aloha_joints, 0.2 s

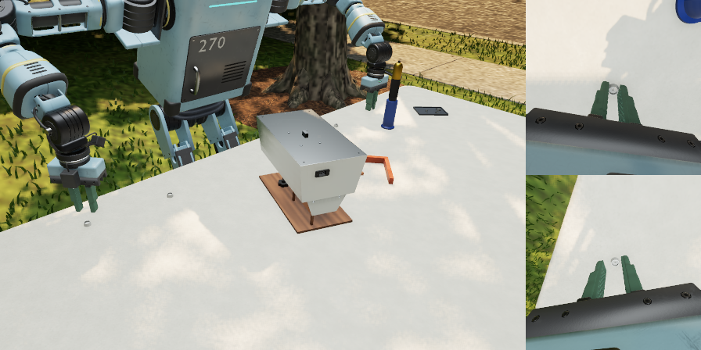R joints 84 99 -100 111 80 -55 -119, 272 -548 46, 0 1 -100, 72 69 0, 26. L joints 95 97 -112 105 81 -53 11, 277 565 24, 0 -1 -100, 1 -100 1, 15. Torso joints 451. Base. Camera 1162 -787 620, -64 58 -51, 66 75 1
[1.658, 1.686, -1.954, 1.834, 1.412, -0.925, 0.189, 0.14, 1.471, 1.731, -1.739, 1.944, 1.391, -0.956, -2.072, 0.23, 0.451, 0.000, 0.000, 0.000]

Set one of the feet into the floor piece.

[1.686, 1.749, -1.863, 1.914, 1.422, -1.046, 0.194, 0.12, 1.471, 1.731, -1.739, 1.943, 1.392, -0.955, -2.073, 0.23, 0.451, 0.000, 0.000, 0.000]
